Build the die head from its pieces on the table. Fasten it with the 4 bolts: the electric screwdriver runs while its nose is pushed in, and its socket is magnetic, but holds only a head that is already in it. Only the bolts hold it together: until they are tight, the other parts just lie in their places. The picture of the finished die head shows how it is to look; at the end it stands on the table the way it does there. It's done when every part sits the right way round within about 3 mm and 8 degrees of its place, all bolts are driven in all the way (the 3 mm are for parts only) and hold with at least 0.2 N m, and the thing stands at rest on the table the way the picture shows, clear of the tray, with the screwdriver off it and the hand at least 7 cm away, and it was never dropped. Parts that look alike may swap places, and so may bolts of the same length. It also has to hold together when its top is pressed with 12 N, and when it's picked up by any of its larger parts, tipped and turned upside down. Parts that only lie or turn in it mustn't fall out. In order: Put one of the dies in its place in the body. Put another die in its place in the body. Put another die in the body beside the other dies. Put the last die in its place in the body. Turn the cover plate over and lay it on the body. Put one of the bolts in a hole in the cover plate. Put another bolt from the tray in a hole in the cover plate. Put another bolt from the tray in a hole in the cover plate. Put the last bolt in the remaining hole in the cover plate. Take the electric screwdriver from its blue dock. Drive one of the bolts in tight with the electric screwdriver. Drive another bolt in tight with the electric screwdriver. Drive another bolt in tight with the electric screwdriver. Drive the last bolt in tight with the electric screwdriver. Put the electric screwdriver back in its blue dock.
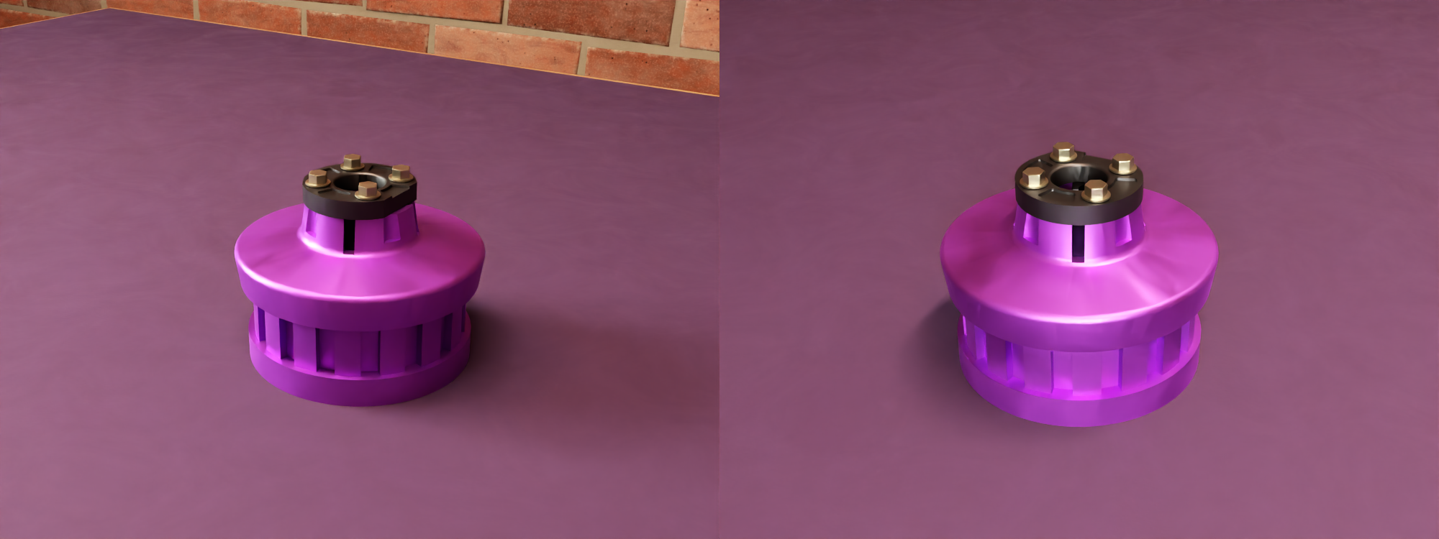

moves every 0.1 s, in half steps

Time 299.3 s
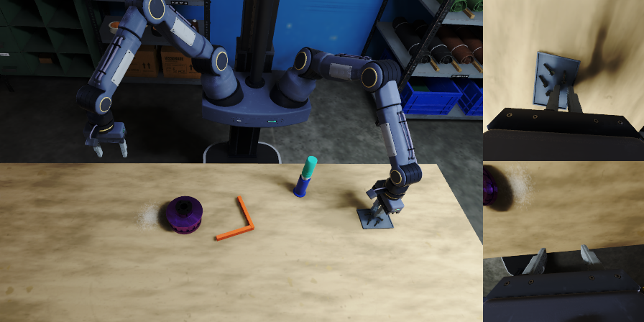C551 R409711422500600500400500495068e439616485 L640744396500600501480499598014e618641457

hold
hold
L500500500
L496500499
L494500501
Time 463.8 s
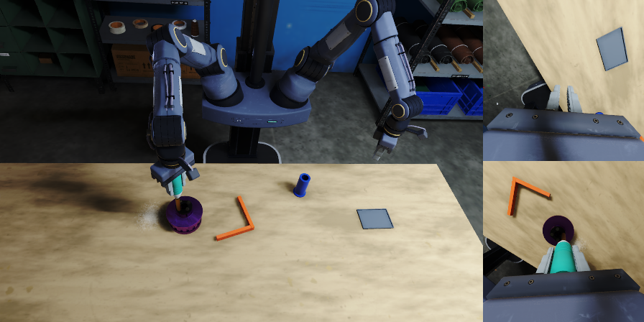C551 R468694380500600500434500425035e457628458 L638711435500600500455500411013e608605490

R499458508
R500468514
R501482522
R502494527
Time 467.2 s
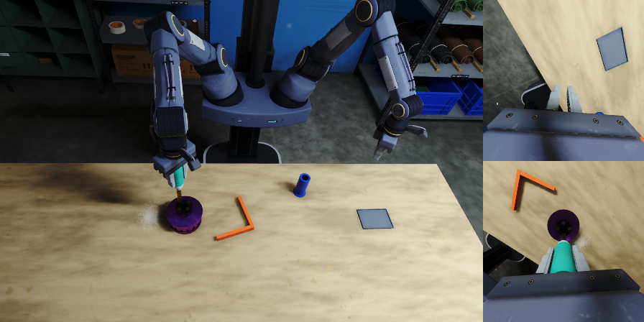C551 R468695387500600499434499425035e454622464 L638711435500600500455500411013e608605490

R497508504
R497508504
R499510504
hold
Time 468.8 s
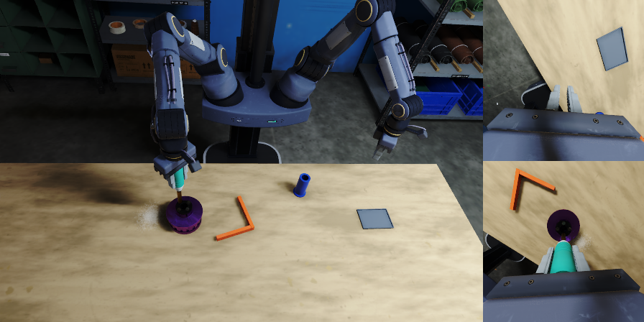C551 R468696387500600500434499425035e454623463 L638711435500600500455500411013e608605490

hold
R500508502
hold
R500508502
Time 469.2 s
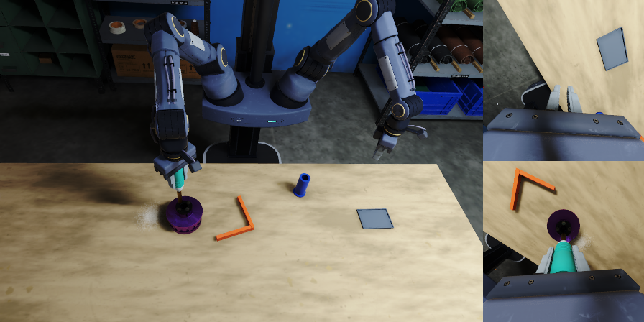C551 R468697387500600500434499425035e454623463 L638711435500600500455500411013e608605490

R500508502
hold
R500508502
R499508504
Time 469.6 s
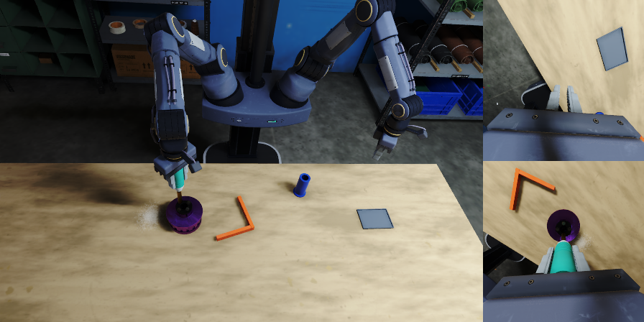C551 R468697387500600500434499425035e454623463 L638711435500600500455500411013e608605490

hold
R500508502
hold
hold
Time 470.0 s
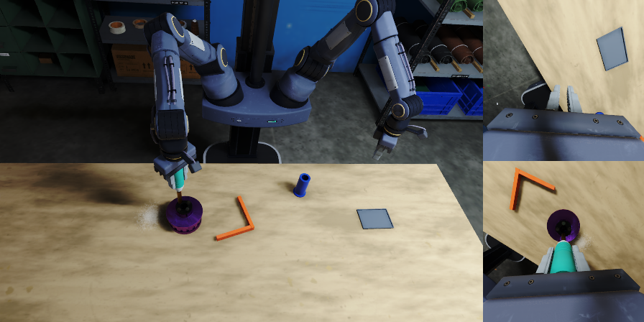C551 R468697387500600500434499425035e454623463 L638711435500600500455500411013e608605490

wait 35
R500506502
R498502502
R498492502
R498482502
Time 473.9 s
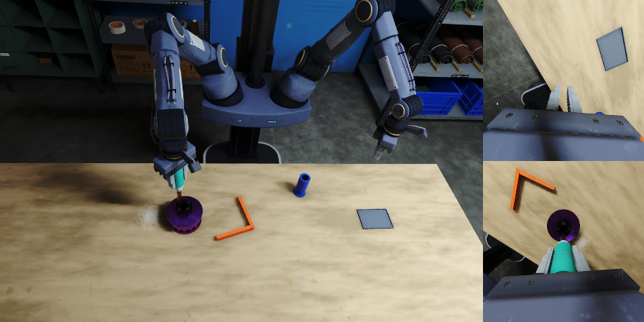C551 R468696387500600500434500425035e454623463 L638711435500600500455500411013e608605490

R500474502
R500460500
R505460497
R511470492
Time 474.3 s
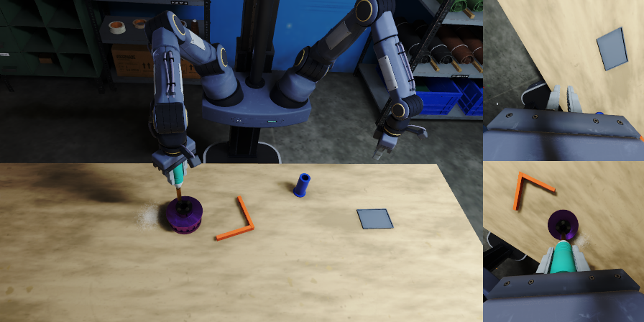C551 R468690386500600499434499425035e455622464 L638711435500600500455500411013e608605490

R518486487
R523494479
R524500475
R519506479
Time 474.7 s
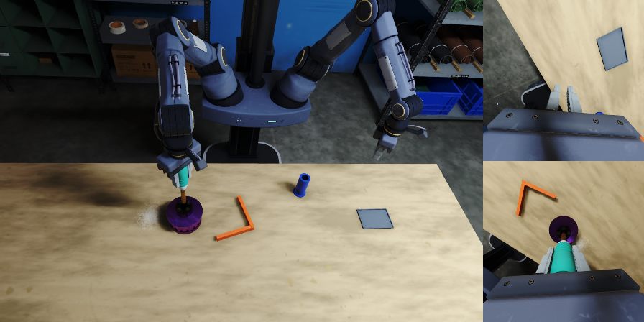C551 R472689382500600500434500425035e459625459 L638711435500600500455500411013e608605490

R514510488
R507512495
R502510498
R500506502
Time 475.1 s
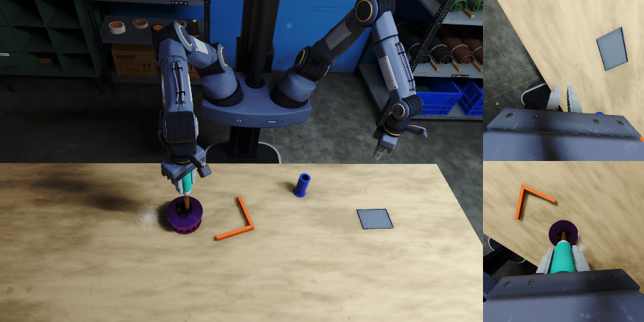C551 R474692380500600500434500425035e460627457 L638711435500600500455500411013e608605490

R497504504
R497502504
R498502502
R500504502
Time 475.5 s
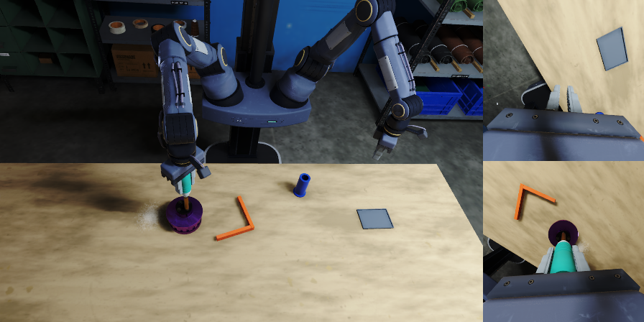C551 R474693380500600500434500425035e460627457 L638711435500600500455500411013e608605490

R502504502
hold
R500504502
R500504502
R500504500
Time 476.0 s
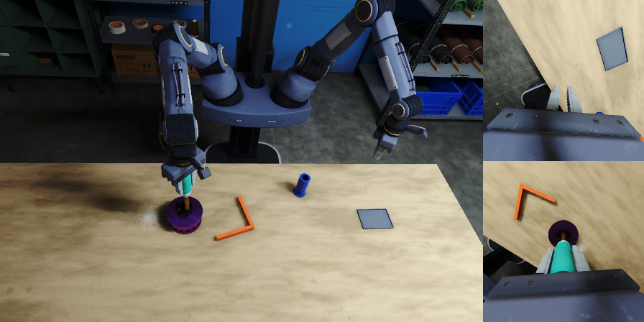C551 R474693380500600500434500425035e460627457 L638711435500600500455500411013e608605490

R502504500
R502506500
hold
R500506502
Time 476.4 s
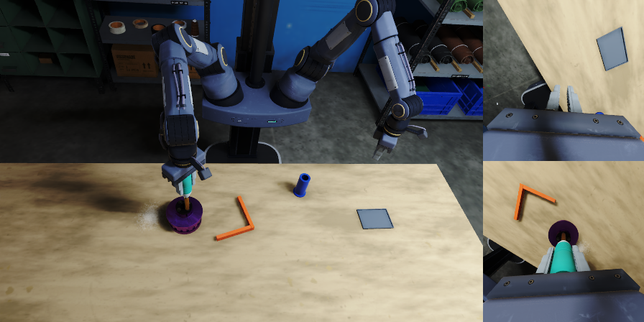C551 R475694380500600500434500425035e460627457 L638711435500600500455500411013e608605490

R500506502
R500508502
hold
R497502504
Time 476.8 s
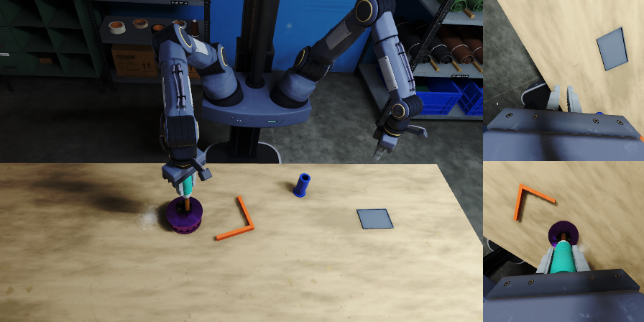C551 R475694380500600500434500425035e460627457 L638711435500600500455500411013e608605490

hold
R497504504
R498506502
R498508502
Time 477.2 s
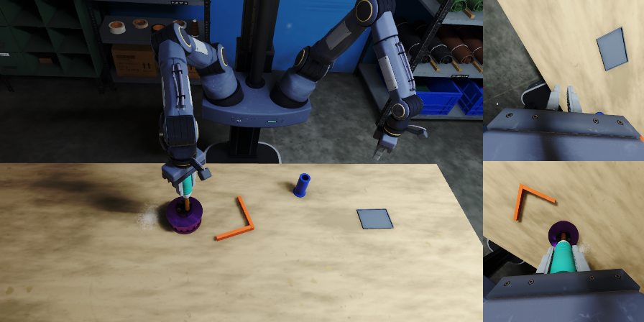C551 R475695380500600499434500425035e460627457 L638711435500600500455500411013e608605490

hold
R500508502
R500508502
R500508502
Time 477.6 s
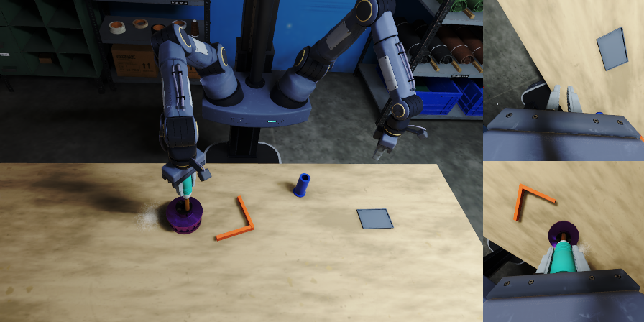C551 R475695380500600500434500425035e460627457 L638711435500600500455500411013e608605490

R500510502
hold
R499508504
R499508504
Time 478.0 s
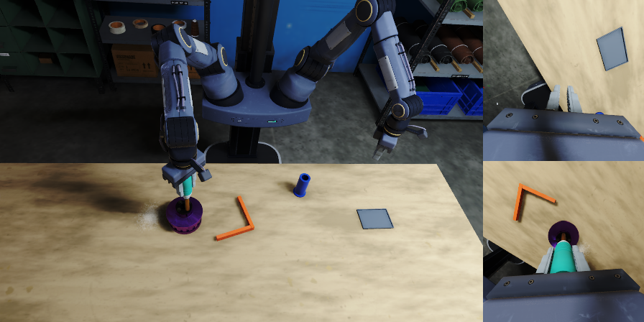C551 R475696380500600500434500425035e460627457 L638711435500600500455500411013e608605490

hold
R499510504
hold
hold
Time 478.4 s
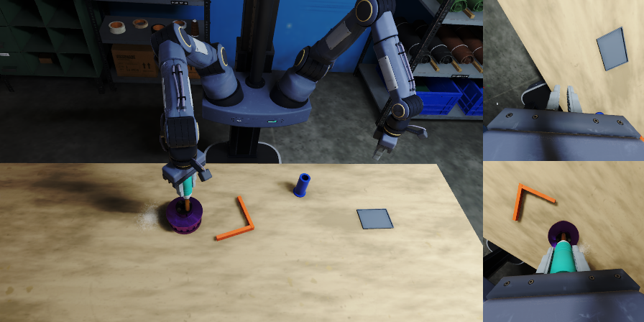C551 R475696380500600499434499425035e460627457 L638711435500600500455500411013e608605490

hold
R500508502
hold
R500510502
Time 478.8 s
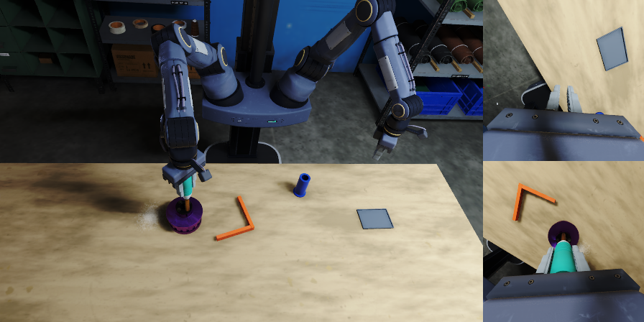C551 R475696380500600499434499425035e460627457 L638711435500600500455500411013e608605490

hold
hold
R498510502
hold
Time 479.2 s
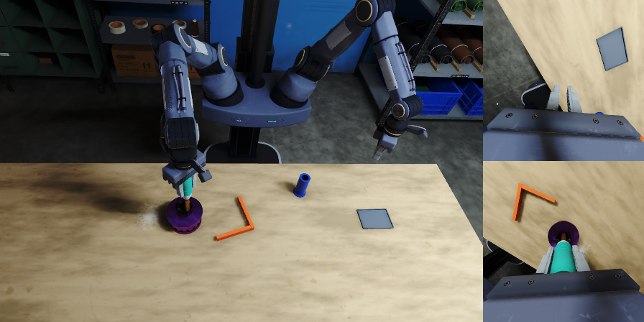C551 R475696380500600499434499425035e460627457 L638711435500600500455500411013e608605490

hold
R499510504
hold
hold
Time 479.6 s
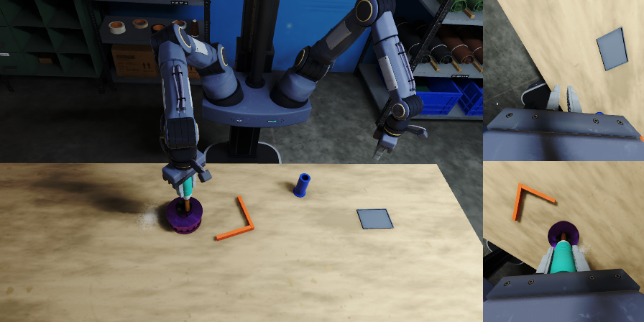C551 R475697380500600499434499425035e460627457 L638711435500600500455500411013e608605490

hold
hold
R499508504
hold
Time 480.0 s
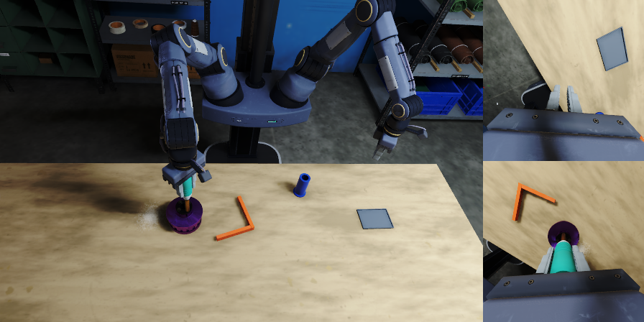C551 R475697380500600499434499425035e460627457 L638711435500600500455500411013e608605490

R499508504
hold
hold
R499510504
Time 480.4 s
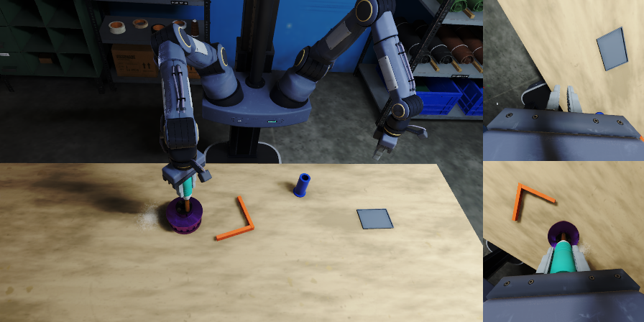C551 R475697380500600499434499425035e459627457 L638711435500600500455500411013e608605490

hold
R500510502
hold
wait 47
R499508504
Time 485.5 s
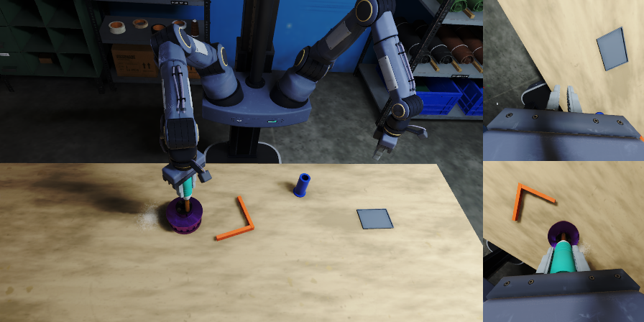C551 R475697380500600499434499425035e460628457 L638711435500600500455500411013e608605490

R499504504
R500496502
R500486502
R502472502
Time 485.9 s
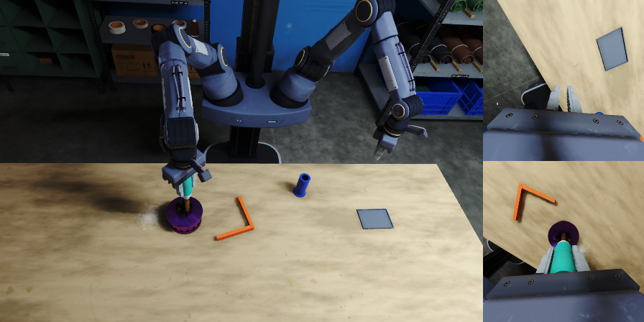C551 R475696380500600500434500425035e460627457 L638711435500600500455500411013e608605490

R507452505
R523440512
R542446516e513486508
R563462524
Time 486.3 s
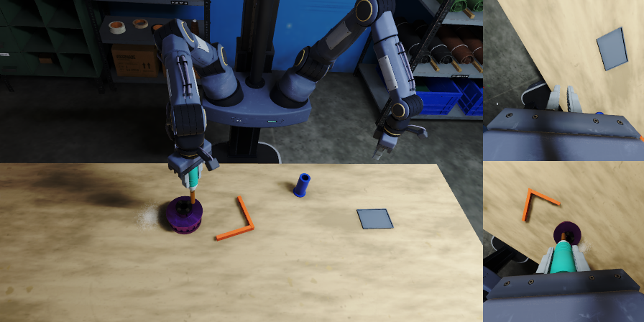C551 R481685382500600499434499425035e462624458 L638711435500600500455500411013e608605490

R582476531
R596488537
R601494540
R601496542
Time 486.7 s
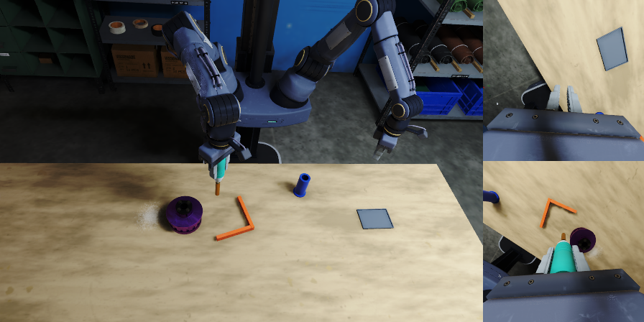C551 R500684389500600500434499425035e468620461 L638711435500600500455500411013e608605490

R601498542
R599498539
R599500539500500498500
R600502537
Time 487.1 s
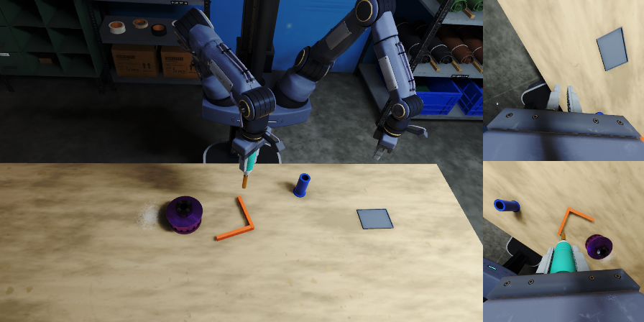C551 R521684397500600500433500425035e476618462 L638711435500600500455500411013e608605490

R600504537
R603502540
R595496541
R599494543
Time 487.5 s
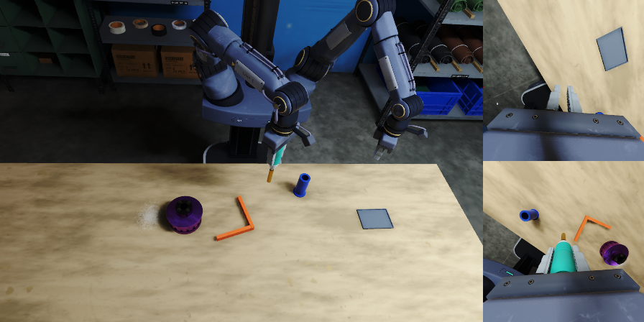C551 R542684405500600500433500425035e486618461 L638711435500600500455500411013e608605490

R601492544e555510494
R603496544
R599498539
R592504536
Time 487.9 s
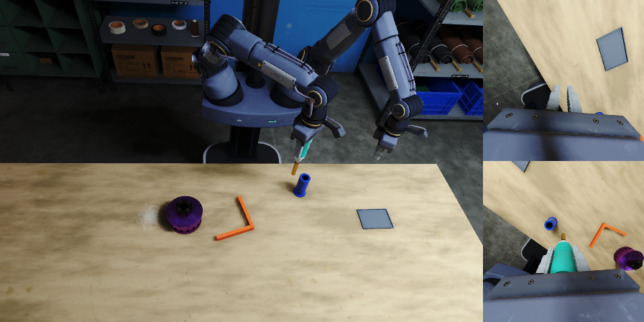C551 R563684413500600500433500425035e499620460 L638711435500600500455500411013e608605490

R576508532
R555516527
R534522517
R517522511
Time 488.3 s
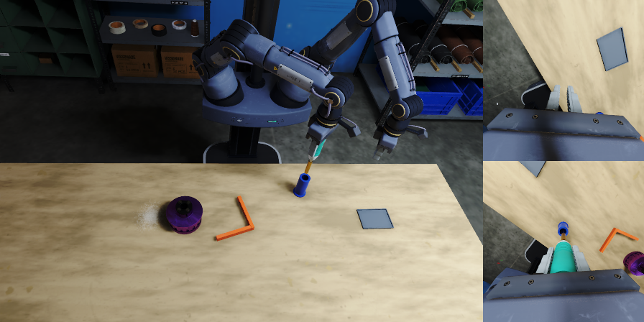C551 R574689417500600500434500425035e508623461 L638711435500600500455500411013e608605490

R505518505
hold
R496502501
R498498502
hold
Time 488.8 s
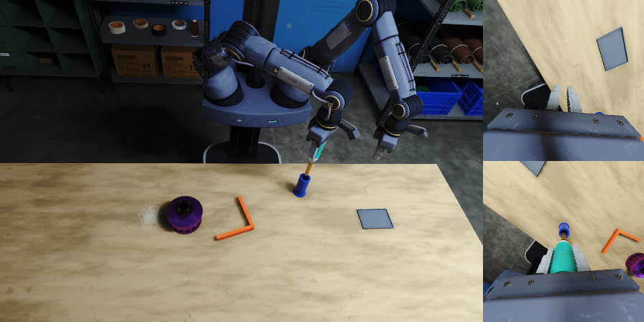C551 R574691417501600500434500425035e508623460 L638711435500600500455500411013e608605490

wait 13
R498500502
R498504500
R496514499
R494524499
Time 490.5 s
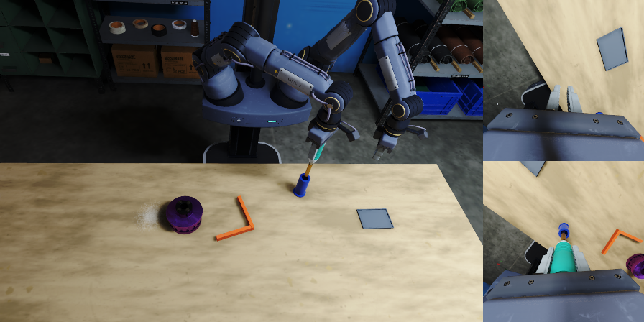C551 R574692417501600500434500425035e508624460 L638711435500600500455500411013e608605490

R494536499
R496546499
R498554502
R500558502
